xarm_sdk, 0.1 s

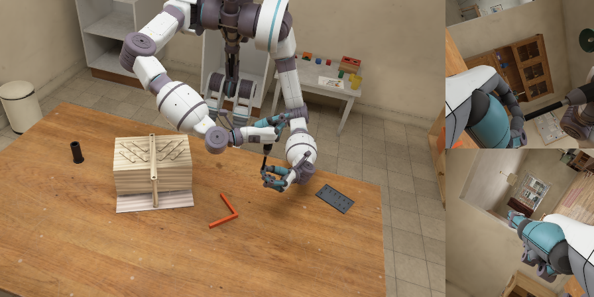R 547 344 440, -91 40 10, 41 91 7, 0, tips 86 116 98, 32 53 86, 7 45 71. L 625 315 227, 25 -92 31, -96 -27 -3, 0, tips 24 -51 133, 28 -65 136, 9 -55 83. Base. Camera 1587 381 1150, -74 -17 -65, -29 95 8
right.set_servo_cartesian([547.5, 343.9, 440.2, 36.5, -83.0, -60.4])
right.set_gripper_position(0)
right.move_thumb(85.6, 116.4, 98.4)
right.move_index(31.6, 53.2, 85.6)
right.move_middle(6.9, 45.3, 71.5)
left.set_servo_cartesian([624.8, 314.6, 226.6, -4.9, -71.9, 110.4])
left.set_gripper_position(0)
left.move_thumb(24.2, -50.6, 133.1)
left.move_index(28.1, -64.8, 135.9)
left.move_middle(9.0, -54.9, 82.6)
base.move(0.0, 0.0, 0.0)

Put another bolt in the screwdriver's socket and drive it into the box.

right.set_servo_cartesian([544.3, 346.4, 440.2, 37.1, -83.1, -61.0])
right.move_thumb(83.9, 117.2, 99.0)
right.move_index(31.8, 54.3, 81.7)
right.move_middle(7.0, 49.0, 67.9)
left.set_servo_cartesian([624.7, 314.6, 227.8, -5.1, -71.9, 110.5])
left.move_thumb(25.6, -52.6, 132.6)
left.move_index(28.7, -61.1, 133.6)
left.move_middle(9.0, -54.9, 82.5)
